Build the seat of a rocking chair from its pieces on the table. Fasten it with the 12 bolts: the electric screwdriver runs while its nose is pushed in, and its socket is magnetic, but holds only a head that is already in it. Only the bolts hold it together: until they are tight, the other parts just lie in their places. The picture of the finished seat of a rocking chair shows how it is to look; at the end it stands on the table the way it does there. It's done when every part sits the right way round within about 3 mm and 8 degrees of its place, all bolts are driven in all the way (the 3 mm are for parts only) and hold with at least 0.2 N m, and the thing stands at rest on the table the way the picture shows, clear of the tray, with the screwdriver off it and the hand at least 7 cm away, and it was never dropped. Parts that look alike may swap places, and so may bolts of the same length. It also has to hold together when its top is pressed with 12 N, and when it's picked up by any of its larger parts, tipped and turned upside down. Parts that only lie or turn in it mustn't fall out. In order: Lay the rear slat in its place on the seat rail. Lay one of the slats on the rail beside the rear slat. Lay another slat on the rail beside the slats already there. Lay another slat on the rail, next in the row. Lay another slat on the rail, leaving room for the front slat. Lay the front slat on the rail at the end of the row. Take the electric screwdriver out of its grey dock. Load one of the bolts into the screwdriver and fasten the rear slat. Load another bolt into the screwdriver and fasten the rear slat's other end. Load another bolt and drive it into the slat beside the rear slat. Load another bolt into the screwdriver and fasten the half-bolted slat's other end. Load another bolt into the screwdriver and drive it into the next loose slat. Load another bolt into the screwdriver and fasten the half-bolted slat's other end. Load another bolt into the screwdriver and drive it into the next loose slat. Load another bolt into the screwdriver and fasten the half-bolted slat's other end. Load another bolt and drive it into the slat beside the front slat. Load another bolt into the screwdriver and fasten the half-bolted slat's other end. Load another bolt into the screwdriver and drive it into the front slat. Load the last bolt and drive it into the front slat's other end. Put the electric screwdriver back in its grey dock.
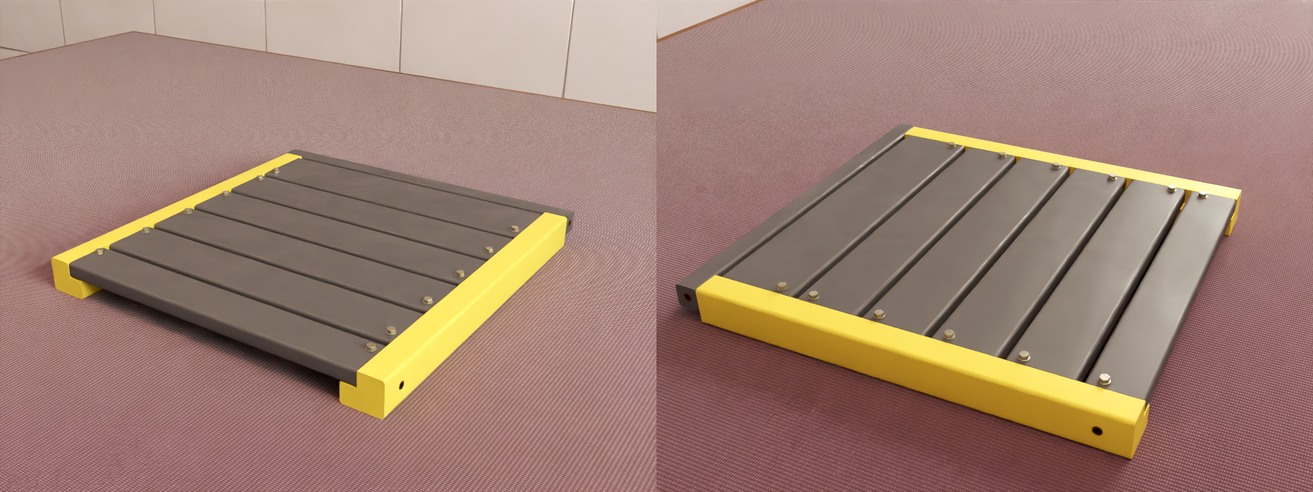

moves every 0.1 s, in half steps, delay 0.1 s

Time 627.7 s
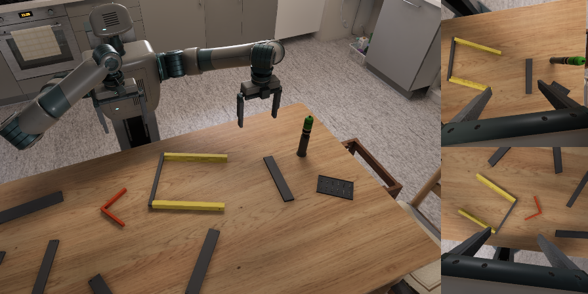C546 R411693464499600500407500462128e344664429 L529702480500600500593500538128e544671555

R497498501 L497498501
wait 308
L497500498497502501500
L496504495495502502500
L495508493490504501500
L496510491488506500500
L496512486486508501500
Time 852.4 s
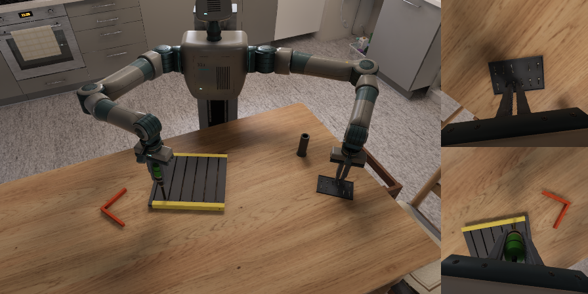C546 R437742441500600500407500536037e373687497 L620777468500600500404500527009e646694548

R500508504
hold
hold
R500508502
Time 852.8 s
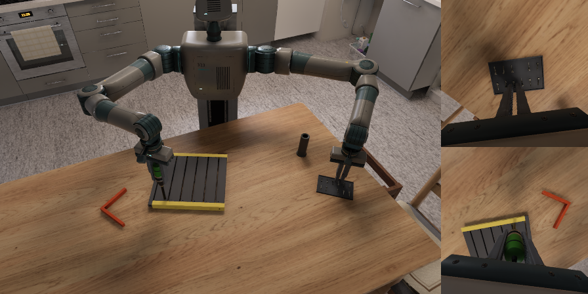C546 R437742441500600500407500536037e373688496 L620777468500600500404500527009e646694548

hold
R500508502
hold
hold
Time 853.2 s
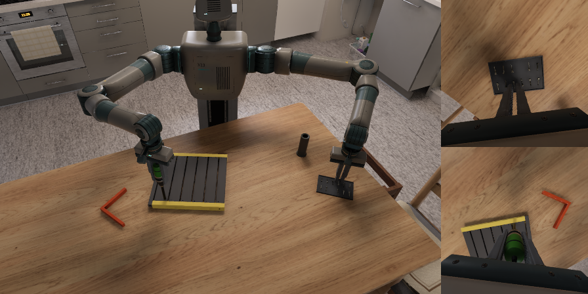C546 R437742441500600500407500536037e373688496 L620777468500600500404500527009e646694548

hold
hold
Re502522496
R498508504
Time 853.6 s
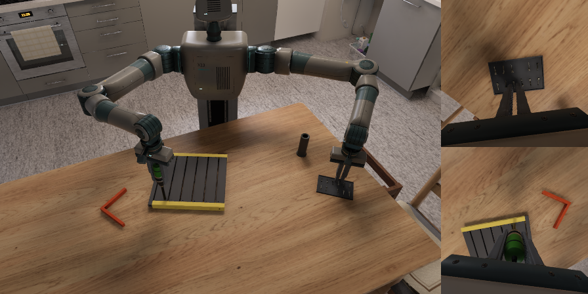C546 R437742441500600500407500536037e373688496 L620777468500600500404500527009e646694548

R498510502
hold
R500508502
hold
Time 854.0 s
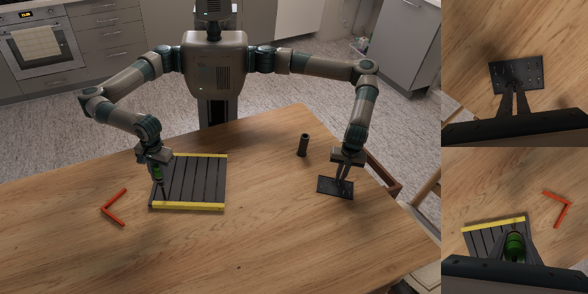C546 R437743441500600500407500536037e373690496 L620777468500600500404500527009e646694548

hold
R500508502
hold
hold
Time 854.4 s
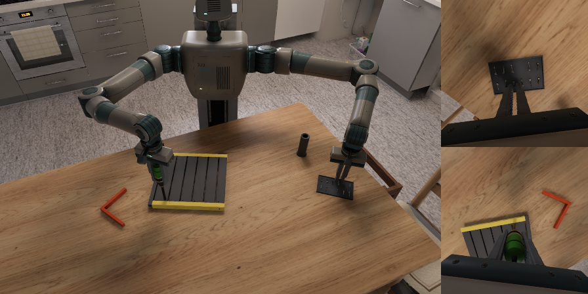C546 R437743441500600500407500536037e373690496 L620777468500600500404500527009e646694548

R500510502
hold
hold
hold
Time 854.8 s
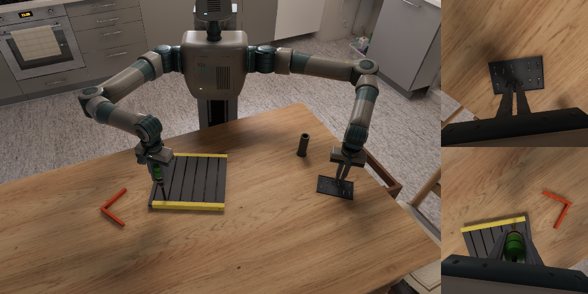C546 R437743441500600500407500536037e373690496 L620777468500600500404500527009e646694548

hold
hold
hold
hold
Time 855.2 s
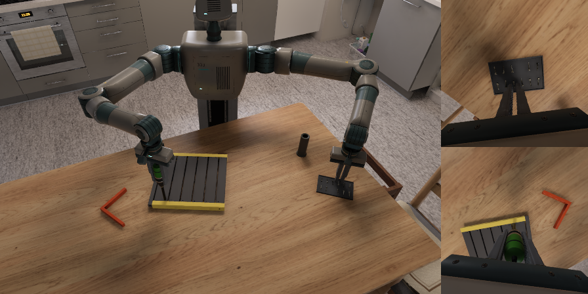C546 R437743441500600500407500536037e373690496 L620777468500600500404500527009e646694548

L500500502
L502504502
L502508502
R498508504 L500510502
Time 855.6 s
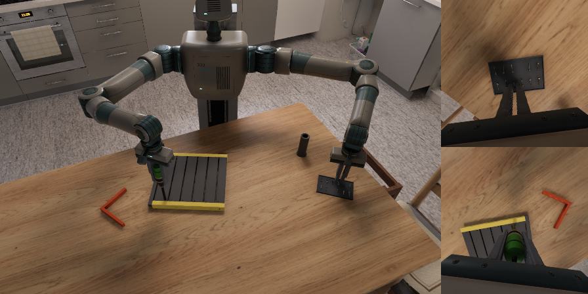C546 R437743441500600500407500536037e373690496 L620778468500600500404500527009e646694548

L500510502500502500500
L498508502
R500508502 L498504502
R500508502
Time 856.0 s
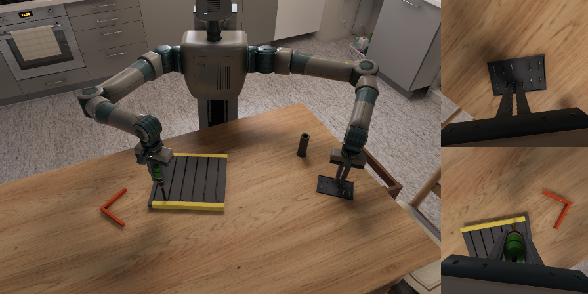C546 R437743441500600500407500536037e373690496 L621780469500600500404500527009e646694548

R500510502
hold
hold
hold
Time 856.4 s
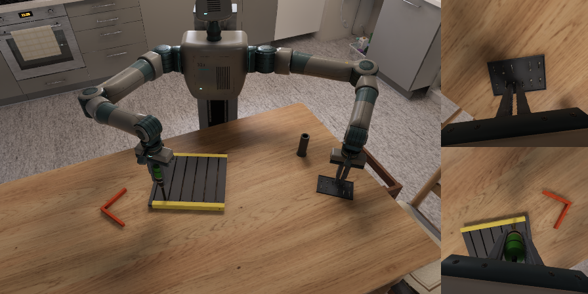C546 R437743441500600500407500536037e373690496 L621780469500600500404500528009e646694548

hold
R500510502
L498502502500500500491
hold
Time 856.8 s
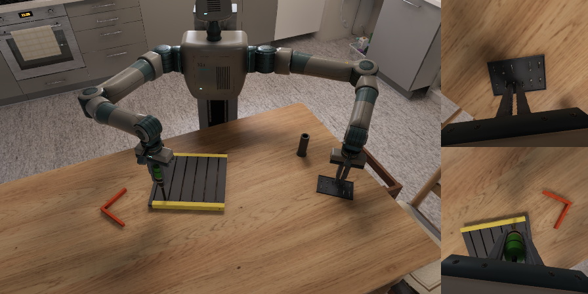C546 R437743441500600500407500536037e373690496 L620780469500600500404500528008e646694548

hold
hold
L500492502
R500510502 L496470502500500502500
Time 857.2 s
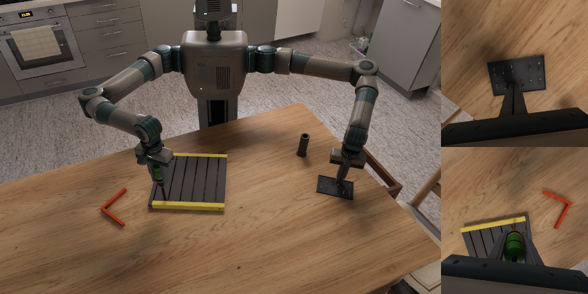C546 R437744441500600500407500536037e373690496 L620780469500600500404500528002e646694548

L480446502497506508500
L446430500494518521500
L411432501490532535500
L386444496485542547500
